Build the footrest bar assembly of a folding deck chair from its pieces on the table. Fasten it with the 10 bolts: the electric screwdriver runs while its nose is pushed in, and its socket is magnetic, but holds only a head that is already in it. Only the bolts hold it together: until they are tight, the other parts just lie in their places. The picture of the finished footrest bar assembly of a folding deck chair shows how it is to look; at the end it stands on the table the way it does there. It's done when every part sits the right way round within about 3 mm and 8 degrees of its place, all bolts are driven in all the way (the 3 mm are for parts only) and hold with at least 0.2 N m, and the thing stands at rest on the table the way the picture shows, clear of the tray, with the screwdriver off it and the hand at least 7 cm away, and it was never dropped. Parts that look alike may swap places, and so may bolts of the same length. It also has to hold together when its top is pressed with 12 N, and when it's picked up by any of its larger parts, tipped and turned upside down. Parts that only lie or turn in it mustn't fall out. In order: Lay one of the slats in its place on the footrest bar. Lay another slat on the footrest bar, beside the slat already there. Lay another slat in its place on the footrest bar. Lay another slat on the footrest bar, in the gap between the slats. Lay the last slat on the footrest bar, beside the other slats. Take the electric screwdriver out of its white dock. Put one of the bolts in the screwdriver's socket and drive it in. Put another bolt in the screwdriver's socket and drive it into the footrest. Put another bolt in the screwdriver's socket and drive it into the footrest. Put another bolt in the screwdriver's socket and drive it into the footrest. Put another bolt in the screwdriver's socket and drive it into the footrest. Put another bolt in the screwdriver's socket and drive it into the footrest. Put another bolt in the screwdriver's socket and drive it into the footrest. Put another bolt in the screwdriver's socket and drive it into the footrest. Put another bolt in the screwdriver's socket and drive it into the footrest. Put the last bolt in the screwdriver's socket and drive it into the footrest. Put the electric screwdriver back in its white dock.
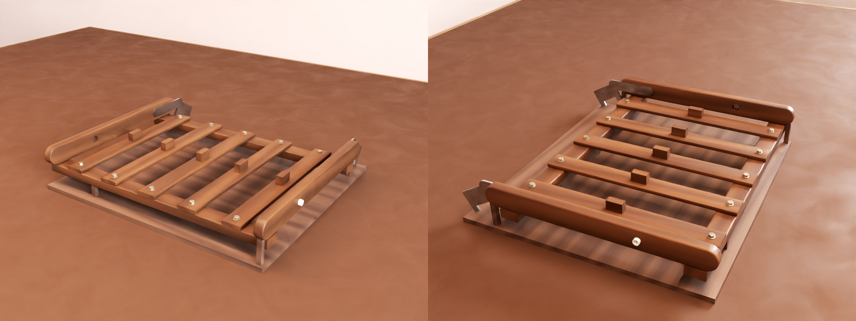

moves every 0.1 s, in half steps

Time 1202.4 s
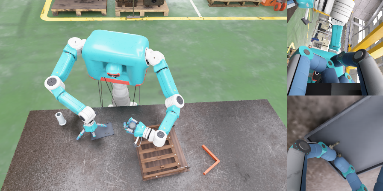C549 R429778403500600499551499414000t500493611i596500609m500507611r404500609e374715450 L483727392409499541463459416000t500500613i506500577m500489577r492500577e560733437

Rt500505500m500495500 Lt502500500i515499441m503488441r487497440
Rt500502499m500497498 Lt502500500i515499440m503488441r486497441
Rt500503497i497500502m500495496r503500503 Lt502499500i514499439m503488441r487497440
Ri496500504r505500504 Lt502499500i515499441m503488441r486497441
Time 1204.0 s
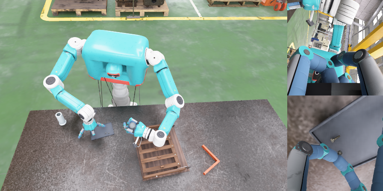C549 R429774404500600499551500414000t500495611i586500617m500505611r418500619e373713449 L483727392409499541463460416000t500500614i506500577m500489577r492500577e560733437

Rm500485487r503500502 Lt502500500i515499440m503488441r487497440
Rt500510491i499500500m500484486r503500502 Lt502500500i514499439m503488441r486497441
Rr504500502 Lt502500500i515499441m503488441r486497440
Ri499500500r503500501 Lt502500500i515499440m503488441r486497441
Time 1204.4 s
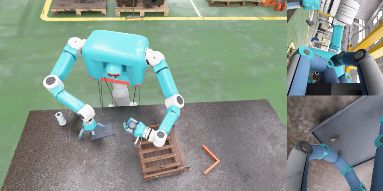C549 R429774404500600499551500414000t500495611i583500619m500505611r422500621e373713449 L483727392409499541463460416000t500500614i506500577m500489577r492500577e560733437

Rt500509492m500486487r502500501 Lt502500499i514499439m503488441r487497440
Rt500506495i503500498m500489492 Lt502500499i515499441m503488441r486497441
Rt500504497i506500496m500494495r497500499 Lt502500500i515499440m503488441r487497440
Rt500503498i508500495m500495496r494500497 Lt502500500i514499439m503488441r486497441
Ri508500494r492500495 Lt502499500i515499441m503488441r486497440
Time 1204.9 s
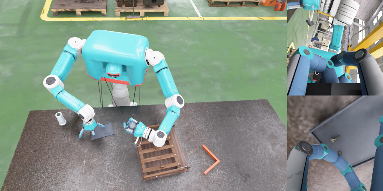C549 R429774404500600499551500414000t500495611i584500618m500505611r420500620e373713449 L483727392409499541463460416000t500501614i506500577m500489577r492500577e560733437

Ri507500495r493500495 Lt502499499i515499440m503488441r486497441
Rr494500496 Lt502499499i514499439m503488441r487497440
Ri501500499 Lt502499499i515499441m503488441r486497441
Ri501500499 Lt502499500i515499440m503488441r487497440
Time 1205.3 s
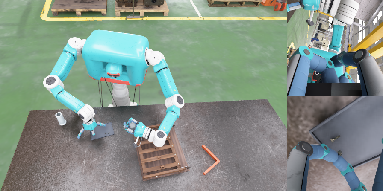C549 R429774404500600499551500414000t500496611i591500613m500505611r413500615e373713449 L483727392409499541463460416000t500500613i506500577m500489577r492500577e560733437

Rr498500499 Lt502499500i514499439m503488441r486497441
Ri499500500 Lt502499500i515499441m503488441r486497440
Lt502499500i515499440m503488441r486497441
Ri498500501 Lt502500500i514499439m503488441r487497440
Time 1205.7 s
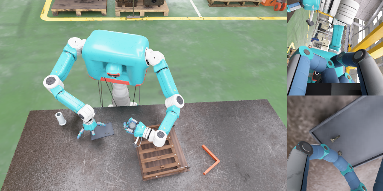C549 R429774404500600499551500414000t500496611i589500614m500505611r411500614e373713449 L483727392409499541463460416000t500499613i506500577m500489577r492500577e560733437

Rm500495496 Lt502500500i515499441m503488441r486497441
Lt502500500i515499440m503488441r487497440
Lt502500500i514499439m503488441r486497441
Lt502500500i515499441m503488441r486497440
Lt502500500i515499440m503488441r486497441
Lt502500500i514499439m503488441r487497440
Lt502500500i515499441m503488441r486497441
Lt502500500i515499440m503488441r487497440
Lt502500500i514499439m503488441r486497441
Lt502500500i515499441m503488441r486497440
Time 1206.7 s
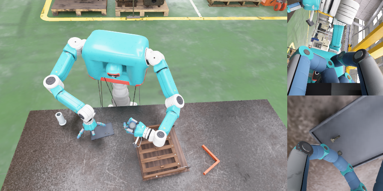C549 R429774404500600499551500414000t500496611i589500614m500504611r411500614e373713449 L483727392409499541463460416000t500500614i506500577m500489577r492500577e560733437

Lt502500500i515499440m503488441r486497441
Lt502500500i514499439m503488441r487497440
Lt502500500i515499441m503488441r486497441
Lt502500500i515499440m503488441r487497440
Lt502500500i514499439m503488441r486497441
Lt502499499i515499441m503488441r486497440
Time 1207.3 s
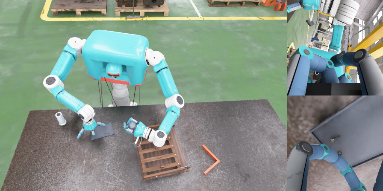C549 R429774404500600499551500414000t500496611i589500614m500504611r411500614e373713449 L483727392409499541463460416000t500500614i506500577m500489577r492500577e560733437

Lt502499499i515499440m503488441r486497441
Lt502499500i514499439m503488441r487497440
Lt502500500i515499441m503488441r486497441
Lt502500500i515499440m503488441r487497440
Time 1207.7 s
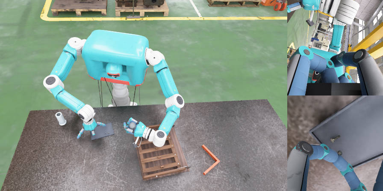C549 R429774404500600499551500414000t500496611i589500614m500504611r411500614e373713449 L483727392409499541463460416000t500500613i506500577m500489577r492500577e560733437

Lt502500500i514499439m503488441r486497441
Lt502499500i515499441m503488441r486497440
Lt502499500i515499440m503488441r486497441
Lt502499500i514499439m503488441r487497440
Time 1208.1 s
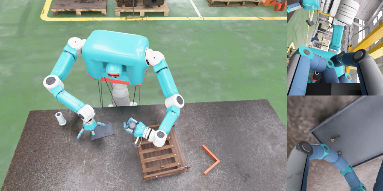C549 R429774404500600499551500414000t500496611i589500614m500504611r411500614e373713449 L483727392409499541463460416000t500499614i506500577m500489577r492500577e560733437

Lt502500499i515499441m503488441r486497441
Lt502500499i515499440m503488441r487497440
Lt502500500i514499439m503488441r486497441
Lt502500500i515499441m503488441r486497440
Lt502500500i515499440m503488441r486497441
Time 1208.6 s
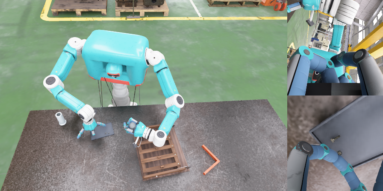C549 R429774404500600499551500414000t500496611i589500614m500504611r411500614e373713449 L483727392409499541463460416000t500500613i506500577m500489577r492500577e560733437

Rm500495497 Lt502500500i514499439m503488441r487497440
Lt502500500i515499441m503488441r486497441
Lt502500500i515499440m503488441r487497440
Lt502500500i514499439m503488441r486497441
Lt502499500i515499441m503488441r486497440
Rm500495496 Lt502499500i515499440m503488441r486497441
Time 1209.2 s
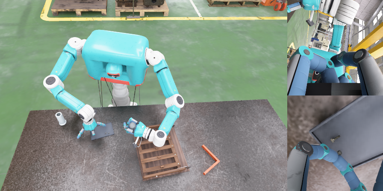C549 R429774404500600499551500414000t500496611i589500614m500504611r411500614e373713449 L483727392409499541463460416000t500500613i506500577m500489577r492500577e560733437

Lt502499500i514499439m503488441r486497440
Lt502500499i515499441m503488441r486497441
Lt502500499i515499440m503488441r487497440
Lt502500500i514499439m503488441r486497441
Lt502500500i515499441m503488441r486497440
Lt502500500i515499440m503488441r486497441
Lt502499500i514499439m503488441r486497440
Lt502499500i515499441m503488441r486497441
Lt502499500i515499440m503488441r487497440
Lt502499500i514499439m503488441r486497441
Lt502500500i515499441m503488441r486497440
Lt502500500i515499440m503488441r486497441
Lt502500500i514499439m503488441r487497440
Lt502500500i515499441m503488441r486497441
Lt502500500i515499440m503488441r487497440
Lt502500500i514499439m503488441r486497441
Lt502500500i515499441m503488441r486497440
Lt502500500i515499440m503488441r486497441
Lt502500500i514499439m503488441r486497440
Lt502500500i515499441m503488441r486497441
Lt502500500i515499440m503488441r487497440
Lt502500500i514499439m503488441r486497441
Lt502500500i515499441m503488441r486497440
Lt502500500i515499440m503488441r486497441
L500492500500498497500t502500500i514499439m503488441r486497440
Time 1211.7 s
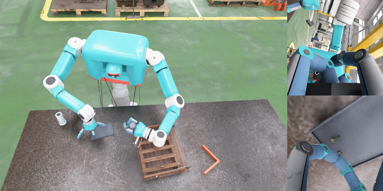C549 R429774404500600499551500414000t500496611i589500614m500504611r411500614e373713449 L483727392409499541463460416000t500500614i506500577m500489577r492500577e560733437

L497488495t502500499i515499441m503488441r486497441
R504494502499504498500 L489478488504492492500t502500499i515499440m503488441r487497440
R506492501495510496500 L480470478508486487500t502500500i514499439m503488441r486497441
R513488501491522494500 L470466465513476484500t502499500i515499441m503488441r486497440
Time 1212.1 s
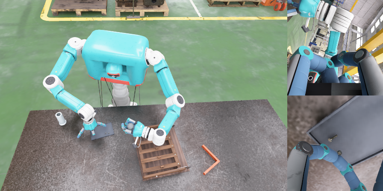C549 R430773403501600497546497411000t500496611i589500614m500504611r411500614e372713450 L480723387406502533468466411000t500500614i506500577m500489577r492500577e560730435

R518484502488534489500 L461464452519468482500t502499500i515499440m503488441r486497441
R524478503484544484500 L454470442525462483500t502499499i514499439m503488441r486497440
R526474502482552481500 L446478437527460483500t502499499i515499441m503488441r486497441
R529474499481556477500 L446490437528458490500t502499500i515499440m503488441r486497440
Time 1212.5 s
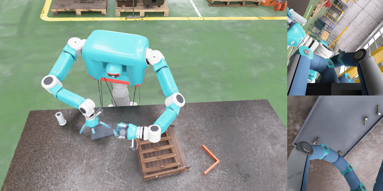C549 R435768403510598483511482402000t500496611i589500614m500504611r411500614e369715451 L469718373401509507492487401000t500499613i506500577m500490577r492500577e559725432

R530474498483556473500e486512508 L450502440528456498500t502500500i514499439m503488441r486497441
R532474500484556470500 L451514444528456505500t502500500i515499441m503488441r486497440
R532472500485556469500 L449522445527458510500t502500500i515499440m503488441r486497441
R531472503488554465500 L454526452524464513500t502499500i514499439m503488441r486497440
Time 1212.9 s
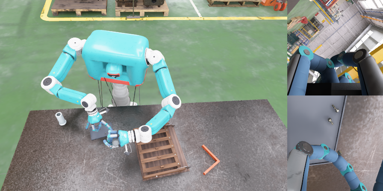C549 R442763402521591465465474410000t500496611i589500614m500504611r411500614e367719453 L458722359402505478522508403000t500500613i506500577m500490577r492500577e553726430

R533474501489552464500 L464526459521472512500t502499500i515499441m503488441r486497441
R533476499491550462500 L475518471514480510500t502499500i515499440m503488441r486497440
R534476496491548460500 L486510483509486506500t502500500i514499439m503488441r486497441
R530478494492544461500 L494502492t502500500i515499441m503488441r486497440
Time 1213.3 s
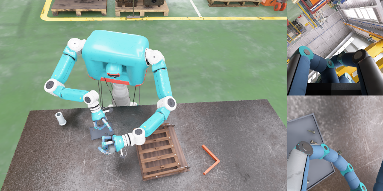C549 R450758401531580449428485432000t500496611i589500614m500504611r411500614e368727456 L454726353406500466534519408000t500499614i506500577m500490576r492500577e546730430

R528480490496536466500 Lt502500500i515499440m503488441r486497441
R525484487497526475500t500504497m500494495r501500500 Lt502500500i514499439m503488441r486497440
R519488485496516483500t500505497i498500501m500493495r502500501 L501496502502498499500t502500500i515499441m503488441r486497441
R514492488497508492500t500505496i498500502m500492494r502500501 Lt502500500i515499440m503488441r486497440
